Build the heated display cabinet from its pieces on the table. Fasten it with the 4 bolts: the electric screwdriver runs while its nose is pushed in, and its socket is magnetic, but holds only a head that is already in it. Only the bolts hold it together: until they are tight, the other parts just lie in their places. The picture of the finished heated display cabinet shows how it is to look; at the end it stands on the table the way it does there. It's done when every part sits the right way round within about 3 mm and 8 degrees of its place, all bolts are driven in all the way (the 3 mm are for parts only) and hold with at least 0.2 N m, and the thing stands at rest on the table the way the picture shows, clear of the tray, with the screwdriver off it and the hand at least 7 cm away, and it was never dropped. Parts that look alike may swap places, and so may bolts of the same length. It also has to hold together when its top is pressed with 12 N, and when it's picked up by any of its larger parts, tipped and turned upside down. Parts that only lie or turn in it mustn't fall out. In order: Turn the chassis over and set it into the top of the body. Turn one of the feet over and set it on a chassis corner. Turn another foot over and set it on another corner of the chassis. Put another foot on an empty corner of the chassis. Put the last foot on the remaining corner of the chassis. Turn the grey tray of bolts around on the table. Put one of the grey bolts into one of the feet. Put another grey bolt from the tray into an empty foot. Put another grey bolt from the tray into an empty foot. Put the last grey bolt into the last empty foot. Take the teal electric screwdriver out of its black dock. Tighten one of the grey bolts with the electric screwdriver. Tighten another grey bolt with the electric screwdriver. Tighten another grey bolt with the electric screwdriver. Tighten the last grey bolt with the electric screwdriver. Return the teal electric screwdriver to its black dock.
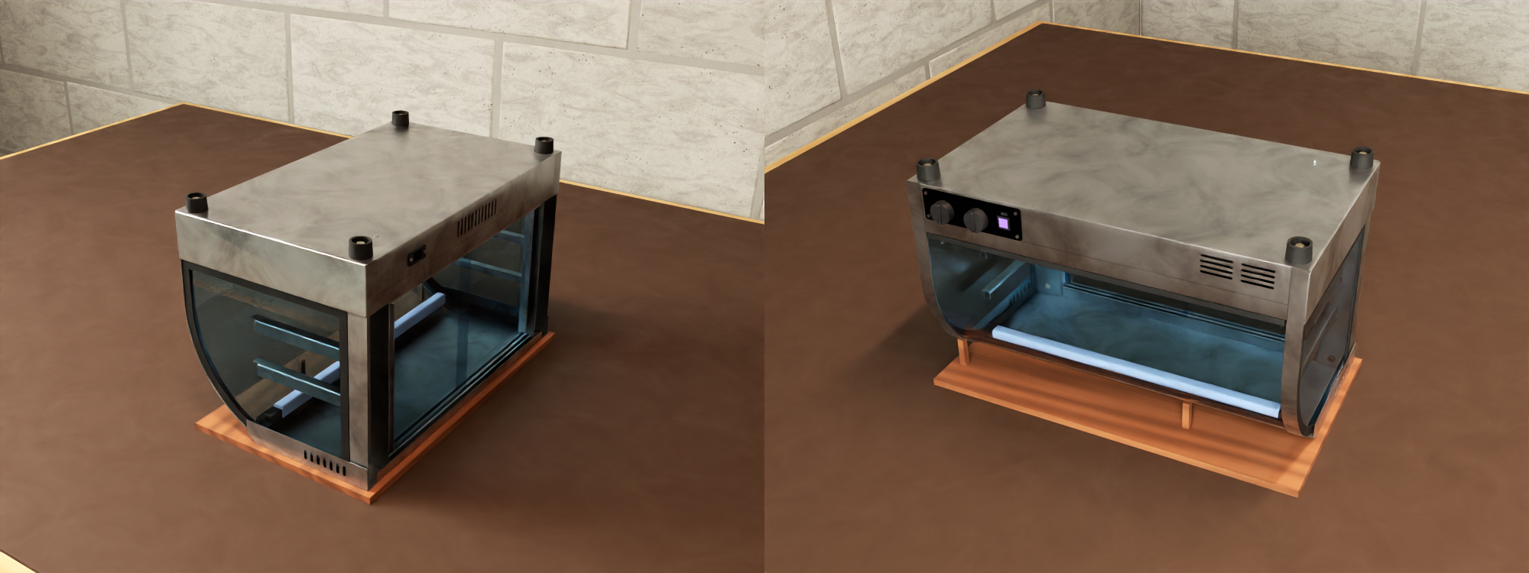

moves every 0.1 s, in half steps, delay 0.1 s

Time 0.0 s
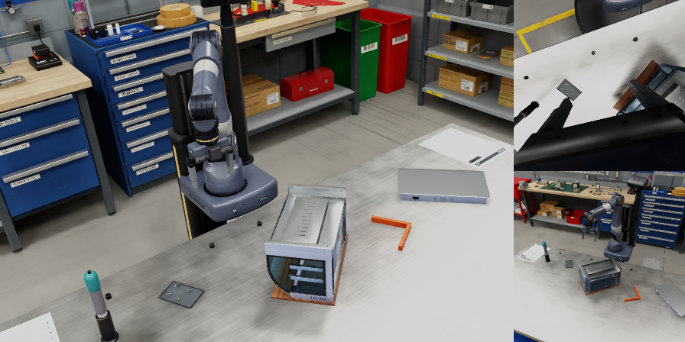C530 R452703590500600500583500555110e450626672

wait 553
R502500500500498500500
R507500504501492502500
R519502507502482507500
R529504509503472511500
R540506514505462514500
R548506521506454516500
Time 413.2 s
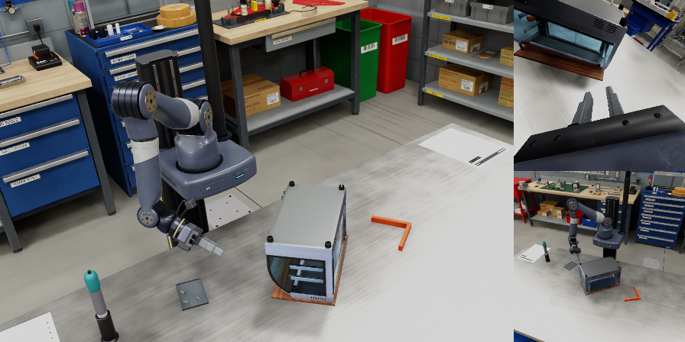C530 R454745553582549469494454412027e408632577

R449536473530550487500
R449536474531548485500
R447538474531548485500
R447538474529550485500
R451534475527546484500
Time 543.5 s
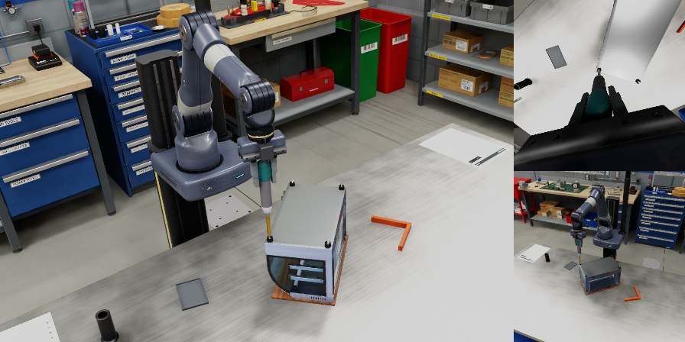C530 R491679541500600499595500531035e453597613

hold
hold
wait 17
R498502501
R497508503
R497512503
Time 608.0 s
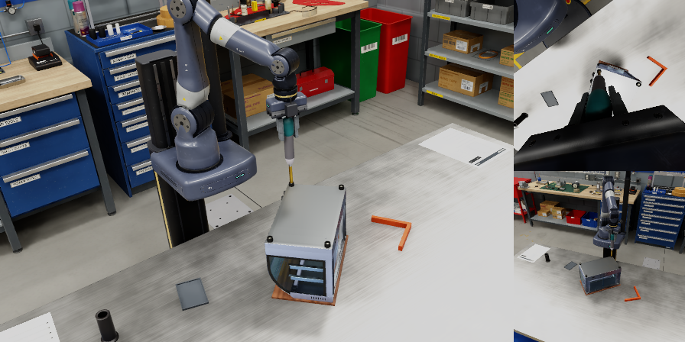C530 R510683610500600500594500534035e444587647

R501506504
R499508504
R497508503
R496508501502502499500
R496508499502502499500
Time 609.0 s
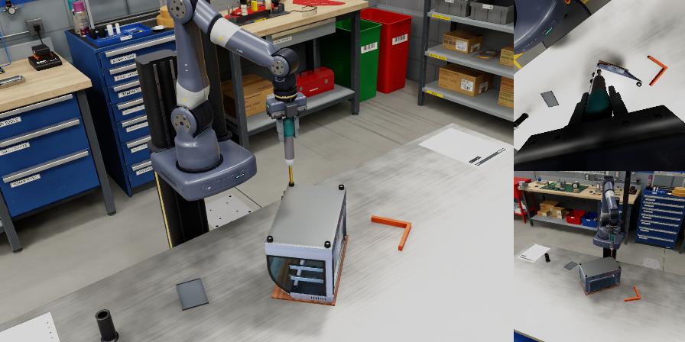C530 R510683610500600500594500533035e444587647

R500508502
hold
R498508501500502498500
R498508500
hold
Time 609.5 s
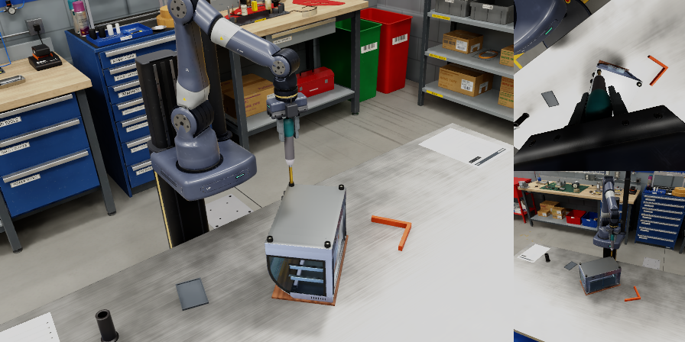C530 R510684610500600499594500533035e444587647

R500510500
hold
hold
hold
hold
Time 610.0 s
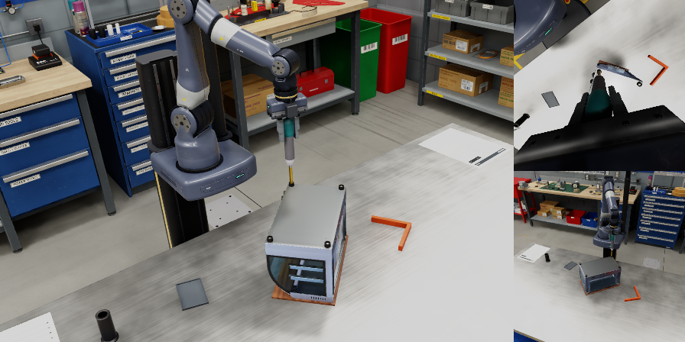C530 R510684610500600499595500532035e444587646

hold
R498508500500502498500
hold
hold
hold
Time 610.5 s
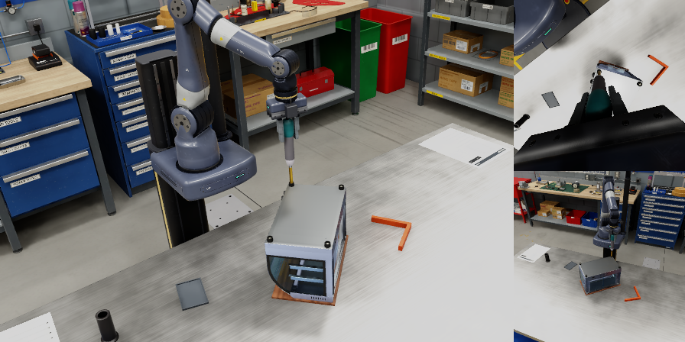C530 R510684610500600500595500532035e444587646

R500508500
hold
hold
R500498500500500500500
hold
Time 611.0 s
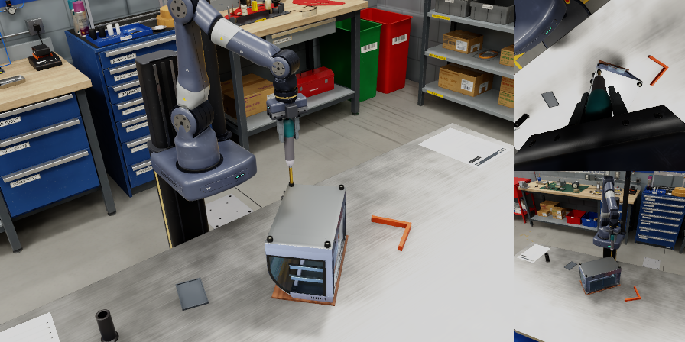C530 R510684610500600500595500533035e444587646

R498502500
hold
hold
hold
hold
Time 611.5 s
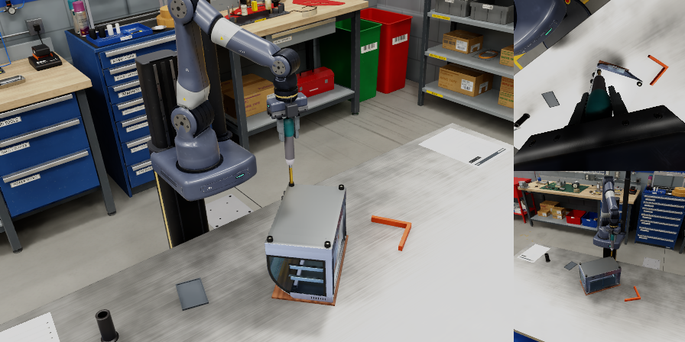C530 R510683610500600500595501532035e444587646

hold
hold
hold
hold
hold
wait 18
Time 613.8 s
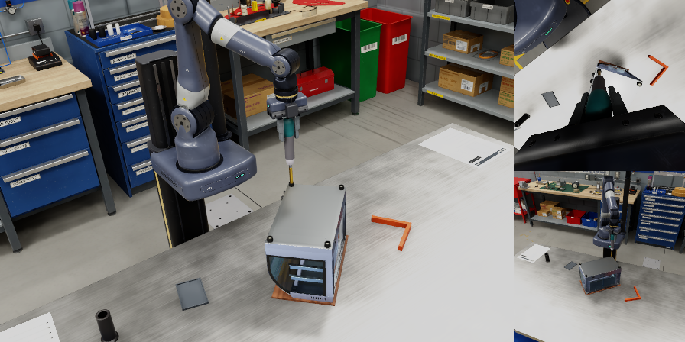C530 R510683610500600500595501532035e444587646

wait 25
R498498500
R498490500
R498480500
R496466499
R492466492
R481476479500502500500
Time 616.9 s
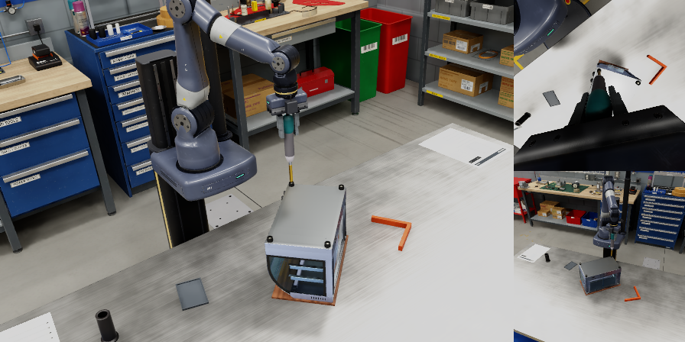C530 R510680610500600500595500532035e442586647

R468488465
R453498451500502500500
R441506441500504500500
R432512435500504500500
R428514434500504500500
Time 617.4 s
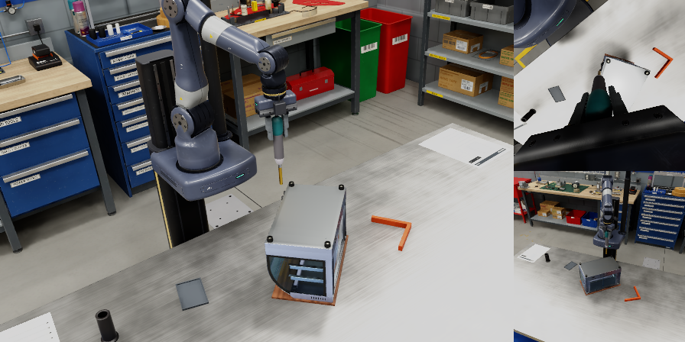C530 R500678600500600500595500530035e439586648

R426514434500504500500
R426512434498504501500
R428514434498504501500
R431514433500504502500
R431514431500504500500
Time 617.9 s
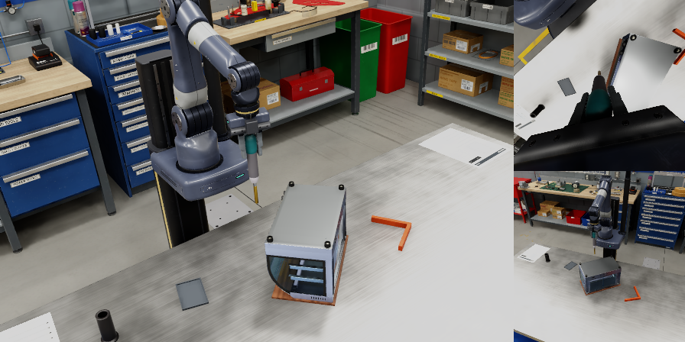C530 R480682582500600500596500527035e438586645

R432514427498504500500
R432514427498504501500
R433512425500504502500
R433512425
R433512425500502500500
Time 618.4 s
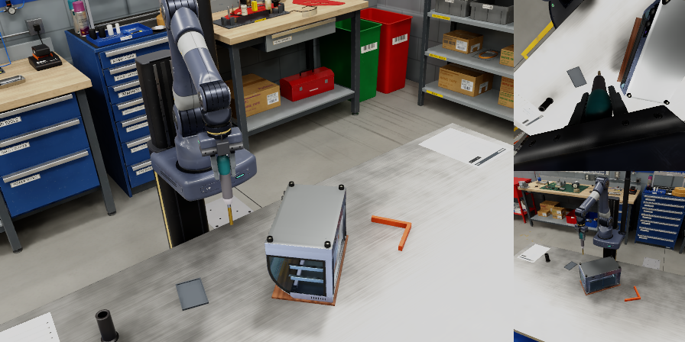C530 R462686563500600500597500523035e439588634

R430512426
R430514428498504501500
R431514433
R428512434500502500500
R427512438500502500500
